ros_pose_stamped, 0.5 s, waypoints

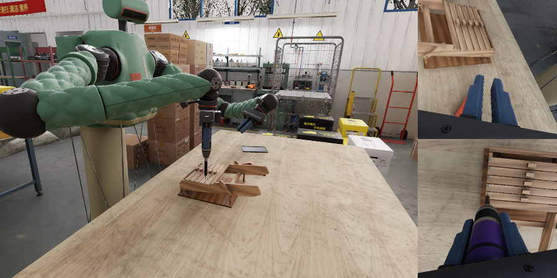R 649 -314 985, 0 0 -100, -31 95 0, 34. L 688 26 956, -47 -67 -57, -87 45 20, 12. Camera 947 -1071 1248, -34 89 -29, 93 37 3
right_pose: {position: {x: 0.6490, y: -0.3144, z: 0.9848}, orientation: {x: 0.158, y: -0.987, z: 0.000, w: 0.002}}
right_gripper: {position: 0.0336}
left_pose: {position: {x: 0.6877, y: 0.0259, z: 0.9563}, orientation: {x: 0.501, y: -0.731, z: 0.160, w: 0.435}}
left_gripper: {position: 0.0118}

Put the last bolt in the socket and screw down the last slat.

right_pose: {position: {x: 0.6486, y: -0.3142, z: 0.9798}, orientation: {x: 0.158, y: -0.987, z: 0.000, w: 0.003}}
right_gripper: {position: 0.0238}
left_pose: {position: {x: 0.6878, y: 0.0260, z: 0.9562}, orientation: {x: 0.501, y: -0.731, z: 0.160, w: 0.435}}
